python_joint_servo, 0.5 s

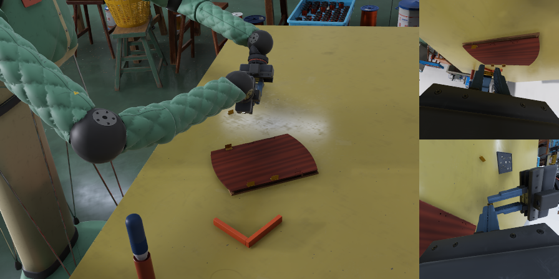R joints 62 24 -89 93 -91 36 56, 720 182 905, -1 75 -66, -1 66 75, 0. L joints 38 52 -57 99 102 -57 -66, 720 210 897, 0 -74 -67, 100 0 0, 22. Torso joints 833. Camera 1040 -1172 1655, -28 80 -54, 96 28 -9
right.servo_j([1.081, 0.421, -1.559, 1.623, -1.596, 0.631, 0.977])
right.gripper.move(0.000)
left.servo_j([0.664, 0.908, -0.987, 1.726, 1.774, -1.000, -1.150])
left.gripper.move(0.022)
torso.move(0.833)

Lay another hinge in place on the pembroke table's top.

right.servo_j([1.080, 0.422, -1.558, 1.623, -1.595, 0.629, 0.974])
left.servo_j([0.664, 0.908, -0.987, 1.725, 1.776, -1.001, -1.151])
left.gripper.move(0.038)
